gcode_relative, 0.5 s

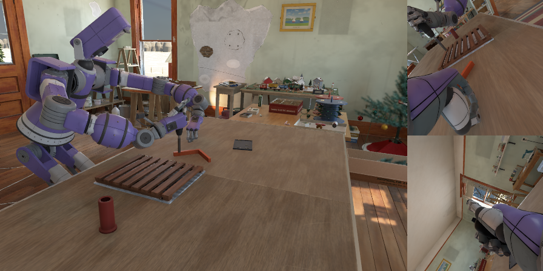R 614 -142 1009, -1 94 33, 99 -4 12, 0, tips 67 95 79, 21 34 77, 5 29 63, -11 28 59. L 601 98 777, -1 -4 -100, 8 100 -4, 0, tips 18 -41 106, 20 -52 108, 7 -45 63, -10 -43 56. Base. Camera 903 -1244 1237, -17 94 -29, 98 18 2

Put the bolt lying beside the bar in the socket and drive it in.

T2 G91 G1 X-4.7 Y8.3 Z32.6 A-0.8 B-4.5 C-4.0 S0.5
